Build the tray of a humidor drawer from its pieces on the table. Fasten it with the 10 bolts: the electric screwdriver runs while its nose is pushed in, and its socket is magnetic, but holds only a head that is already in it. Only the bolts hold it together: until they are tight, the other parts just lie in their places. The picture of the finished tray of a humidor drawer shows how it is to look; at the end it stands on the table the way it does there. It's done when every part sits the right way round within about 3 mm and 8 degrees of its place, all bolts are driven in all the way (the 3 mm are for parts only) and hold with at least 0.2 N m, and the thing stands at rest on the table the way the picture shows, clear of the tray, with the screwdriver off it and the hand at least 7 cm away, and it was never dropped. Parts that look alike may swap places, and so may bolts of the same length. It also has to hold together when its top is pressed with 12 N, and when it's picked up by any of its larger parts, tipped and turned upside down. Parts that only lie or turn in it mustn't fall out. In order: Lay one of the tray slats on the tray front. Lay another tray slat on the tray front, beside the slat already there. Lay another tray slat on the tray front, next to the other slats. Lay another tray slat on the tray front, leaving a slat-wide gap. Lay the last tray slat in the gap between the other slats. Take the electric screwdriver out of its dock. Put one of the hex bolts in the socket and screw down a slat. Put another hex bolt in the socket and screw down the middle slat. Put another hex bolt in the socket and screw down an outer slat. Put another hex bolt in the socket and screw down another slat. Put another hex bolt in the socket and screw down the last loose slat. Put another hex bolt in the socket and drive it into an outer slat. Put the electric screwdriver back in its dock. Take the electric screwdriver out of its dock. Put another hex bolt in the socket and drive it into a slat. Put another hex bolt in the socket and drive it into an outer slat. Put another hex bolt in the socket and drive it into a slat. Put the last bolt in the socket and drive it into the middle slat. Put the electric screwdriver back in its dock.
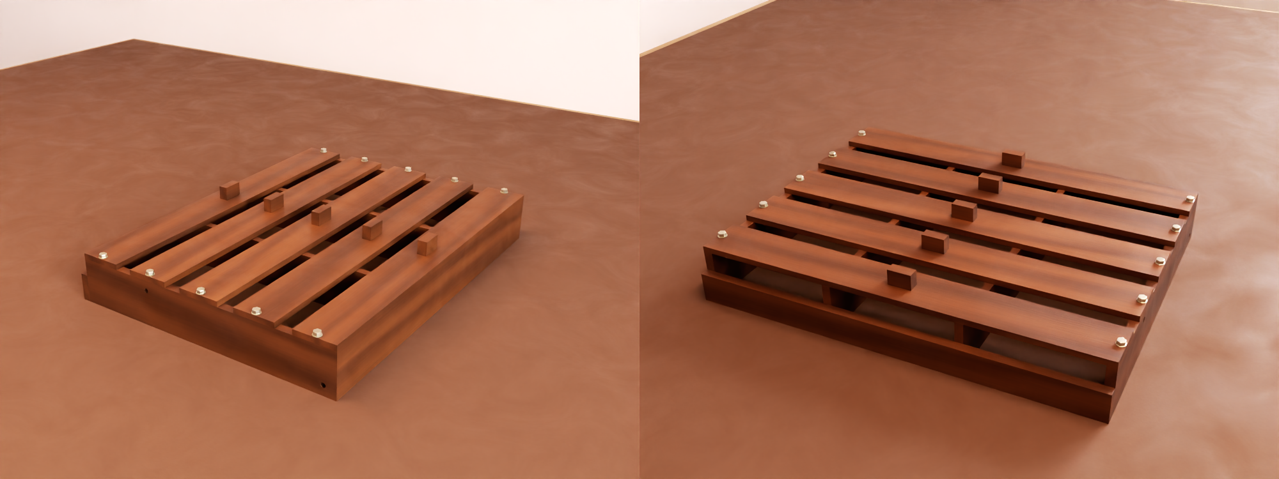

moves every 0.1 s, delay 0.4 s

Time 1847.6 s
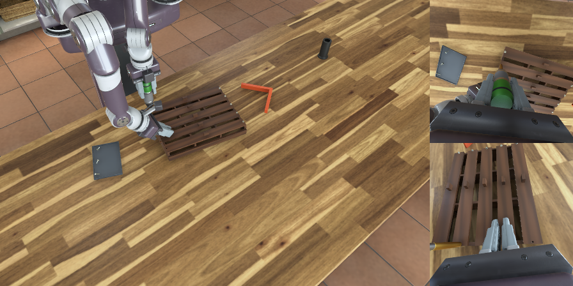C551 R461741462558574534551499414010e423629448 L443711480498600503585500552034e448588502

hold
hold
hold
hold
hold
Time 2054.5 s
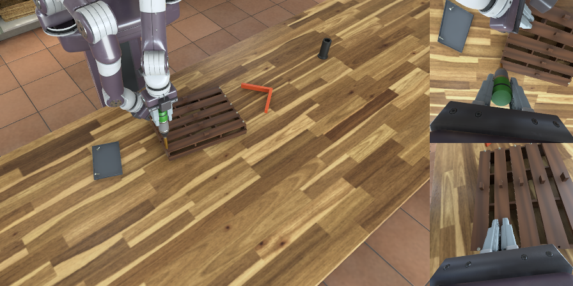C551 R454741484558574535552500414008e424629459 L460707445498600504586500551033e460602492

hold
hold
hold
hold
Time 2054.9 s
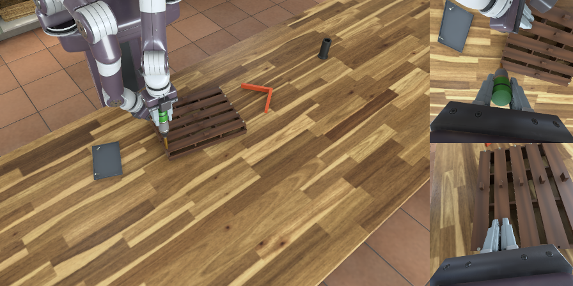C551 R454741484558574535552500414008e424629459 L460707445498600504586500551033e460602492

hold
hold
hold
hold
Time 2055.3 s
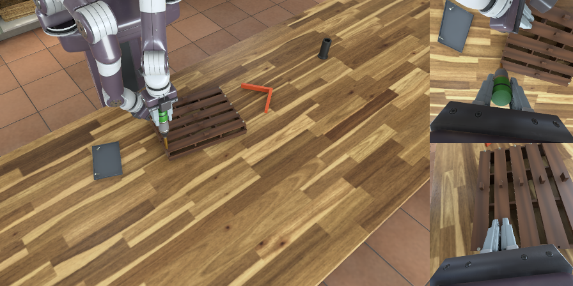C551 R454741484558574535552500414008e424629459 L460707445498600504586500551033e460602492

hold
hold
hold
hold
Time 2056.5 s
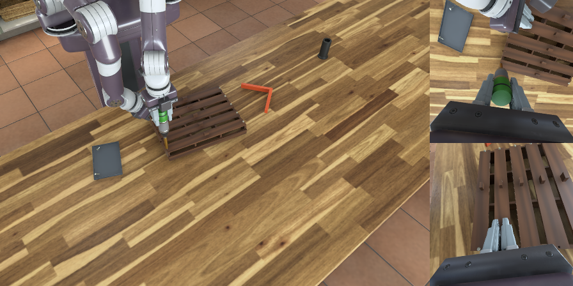C551 R454741484558574535552500414008e424629459 L460707445498600504586500551033e460602492

L501503500
hold
hold
hold
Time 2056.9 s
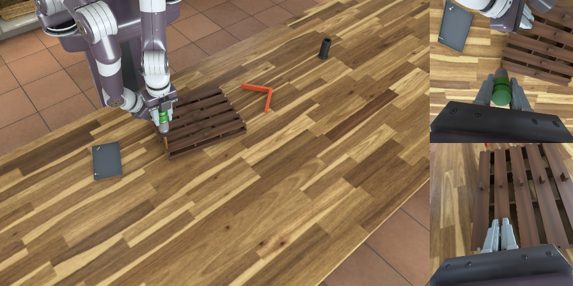C551 R454741484558574535552500414008e424629459 L460707445498600504586500551033e460602492

hold
L500503500
hold
L500503501
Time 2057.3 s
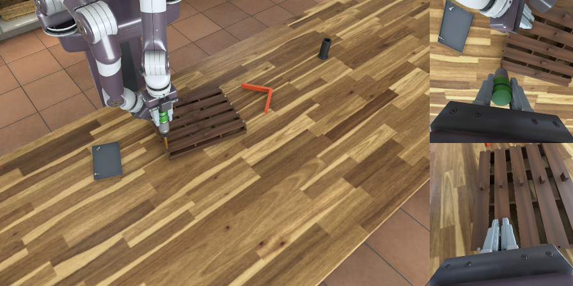C551 R454741484558574535552500414008e424629459 L460707445497600504586500551033e460602492

hold
hold
L500503500
hold
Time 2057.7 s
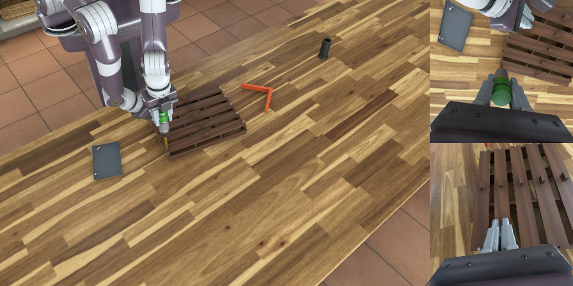C551 R454741484558574535552500414008e424629459 L460708445498600504586500551033e460602492

hold
L500503500
hold
L501503501
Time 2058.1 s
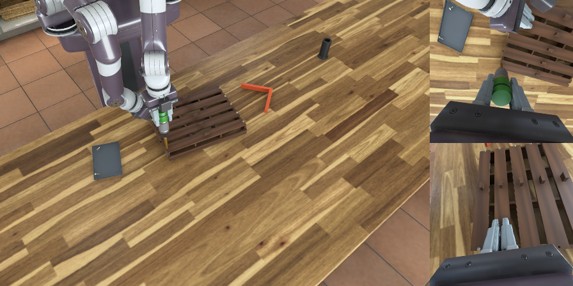C551 R454741484558574535552500414008e424629459 L460708445498600504586500551033e460602492

hold
L500503501
hold
hold
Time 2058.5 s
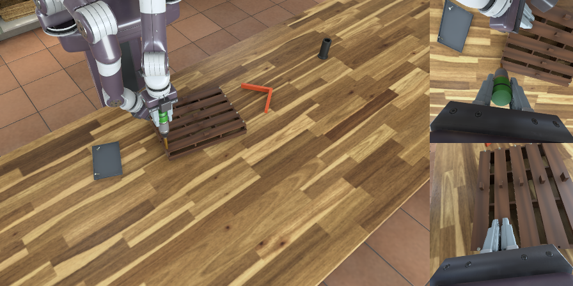C551 R454741484558574535552500414008e424629459 L460708445498600504586500551033e460602492

hold
hold
hold
L501501500
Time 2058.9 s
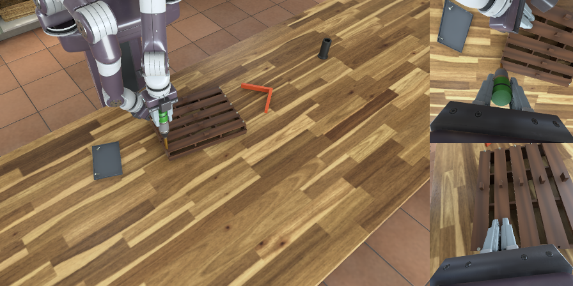C551 R454741484558574535552500414008e424629459 L460708445498600503586500551033e460602492

L501498500
L500495500
L499494500
L499492500
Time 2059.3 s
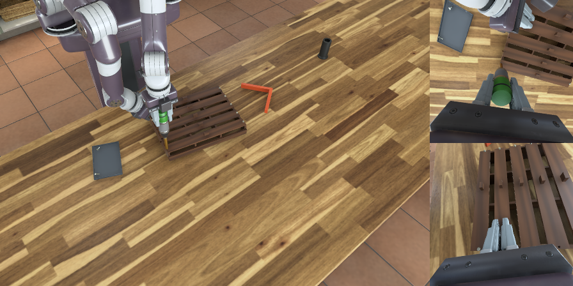C551 R454741484558574535552500414008e424629459 L460708445498600503586500551033e460602492

L499492501
L500494502
L500495502
L501496501
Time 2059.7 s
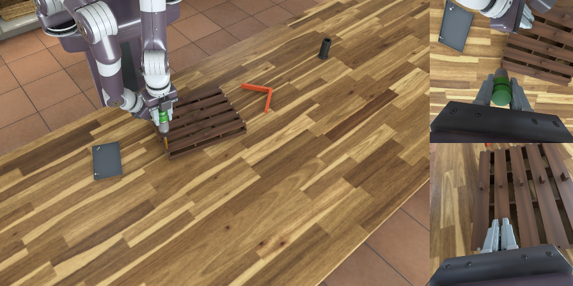C551 R454741484558574535552500414008e424629459 L460706445498600503586500551033e460601493

hold
hold
hold
hold
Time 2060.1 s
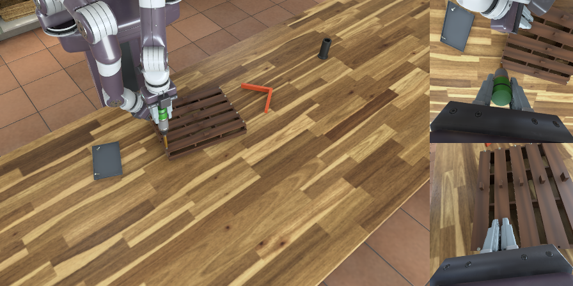C551 R454741484558574535552500414008e424629459 L460704445498600503586501551033e460599494

hold
hold
hold
hold
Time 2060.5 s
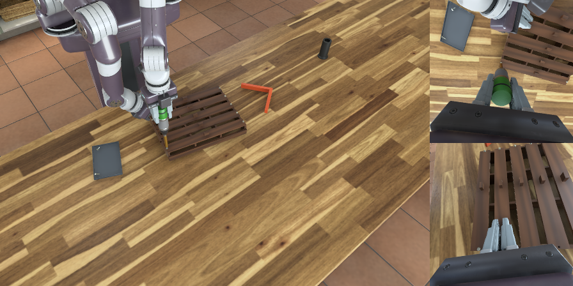C551 R454741484558574535552500414008e424629459 L460704445498600503586500551033e460599494

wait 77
L500498501
hold
hold
hold
hold
hold
hold
hold
hold
hold
hold
hold
hold
hold
hold
hold
hold
hold
hold
hold
hold
L499501501501500500500
L499503502
L500503501
L501502500
L501502500
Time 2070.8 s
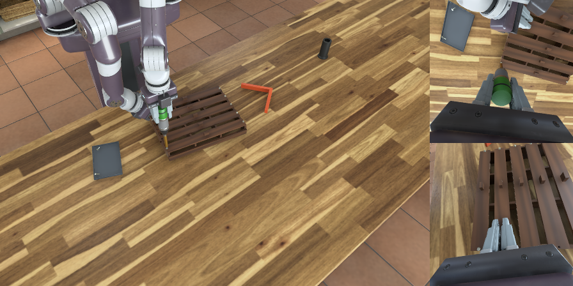C551 R454741484558574535552500414008e424629459 L460704445498600503586500551033e460599494

L500502501
L500501501
L500501501
L501502501
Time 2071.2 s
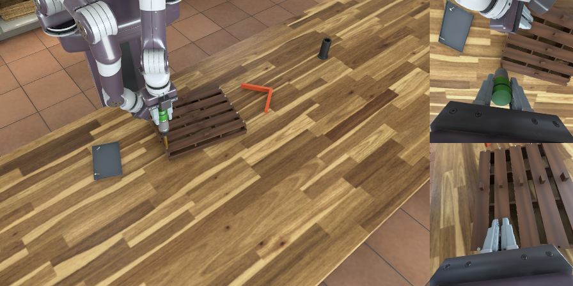C551 R454741484558574535552500414008e424629459 L460706445498600504586500551033e460601493

L500503501
L500504501
L500504501
L501504501
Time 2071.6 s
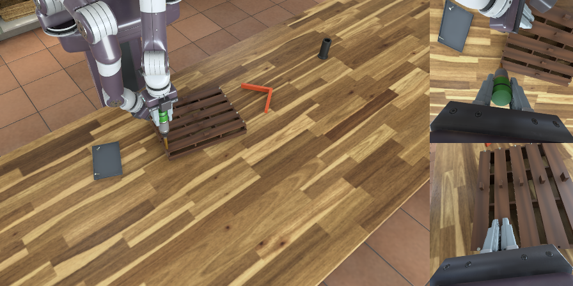C551 R454741484558574535552500414008e424629459 L460708445498600504586500551033e460602492

hold
L500502501
hold
hold
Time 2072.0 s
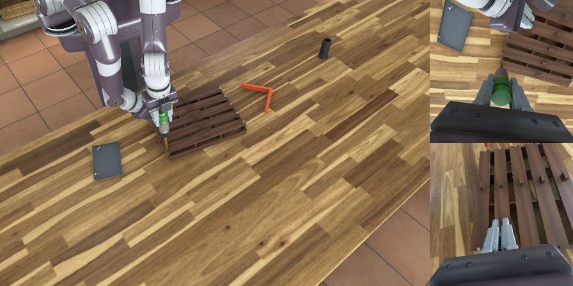C551 R454741484558574535552500414008e424629459 L460708445498600504586500551033e460602492

hold
hold
L500503502
hold
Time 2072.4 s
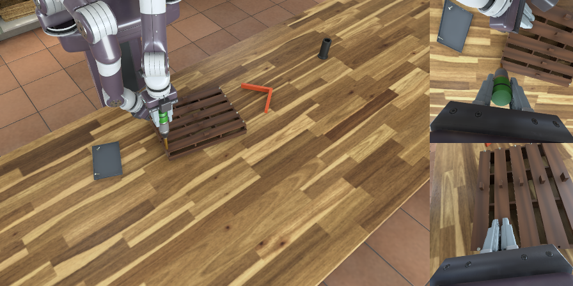C551 R454741484558574535552500414008e424629459 L460708445498600504586500551033e460603492

hold
hold
hold
L500503501
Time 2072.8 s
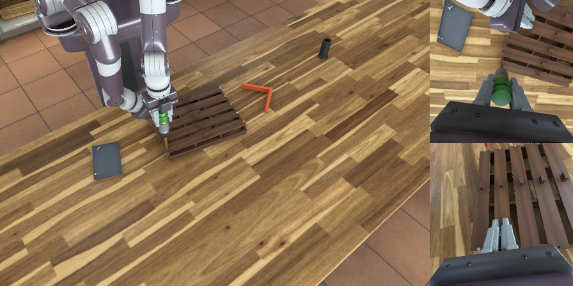C551 R454741484558574535552500414008e424629459 L460708445498600504586500551033e460603492

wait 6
L500502501
L500499501
L500496501
L500495501
L500493501
L500491501
L500492501
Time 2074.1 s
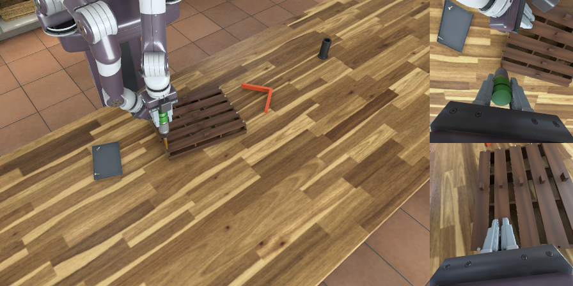C551 R454741484558574535552500414008e424629459 L460708445498600504586500551033e460602492

L500494501
L500495501
hold
hold
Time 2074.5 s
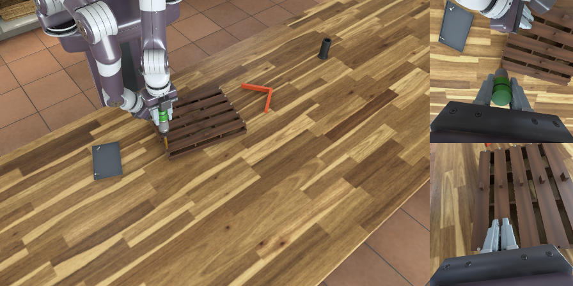C551 R454741484558574535552500414008e424629459 L460706445498600504586500551033e460601493

hold
hold
hold
hold
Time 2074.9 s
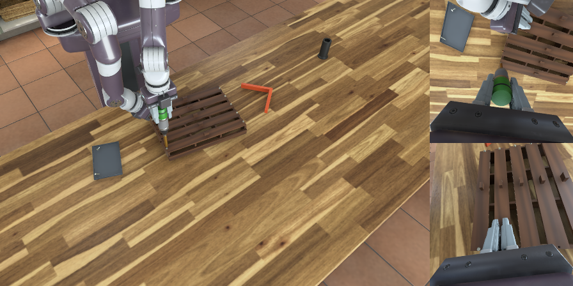C551 R454741484558574535552500414008e424629459 L460704445498600504586500551033e460600493

hold
hold
hold
hold
hold
hold
hold
hold
hold
hold
hold
hold
hold
hold
hold
hold
hold
hold
hold
hold
hold
hold
hold
hold
hold
hold
hold
hold
hold
hold
hold
hold
hold
hold
hold
hold
hold
hold
hold
hold
hold
hold
hold
hold
hold
hold
hold
hold
hold
hold
hold
hold
hold
hold
hold
hold
R500503501
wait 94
R500502501 L500495500
R500499501 L500490501
R499494501 L501484501
R499487501 L501479501
R497484499497497500500 L500481502
R495486496494492499500 L499487503
R492491493490487497500
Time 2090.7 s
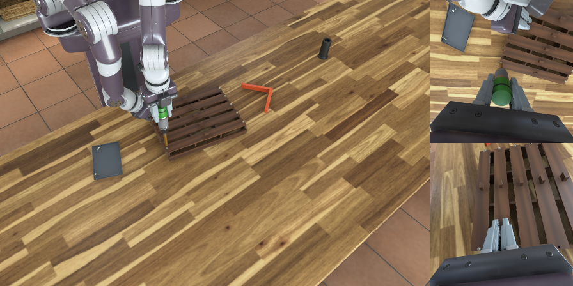C551 R454740484558574535552500414008e424629460 L460702445498600504586500551033e460599494

R489496490486482497500 L500497500
R487499488484478497500
R486500486484476497500
R485500485484475497500
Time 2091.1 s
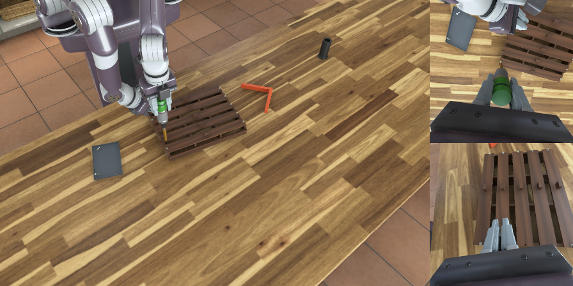C551 R452735482556575534558494419008e422623460 L460696445498600503586500551033e460594496

R485501486484475497500
R485502486485475496500
R484502486485474497500
R484502485486474497500 L499498503499500501500
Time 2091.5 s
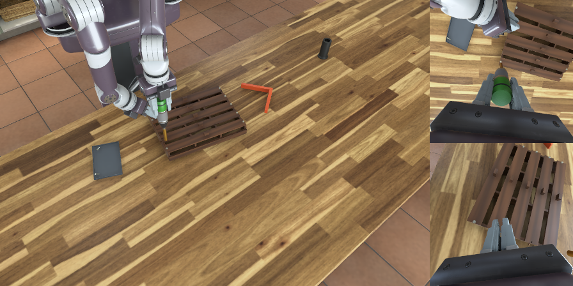C551 R447734476549580534580474446008e418619458 L460696445498600504586500551033e460594497

R485502485487474497500 L499498505498500502500
R485502485487474498500 L497497509496500506500
R485501486488473498500 L495496515493501510500
R485500486489473498500 L493495521490501513500
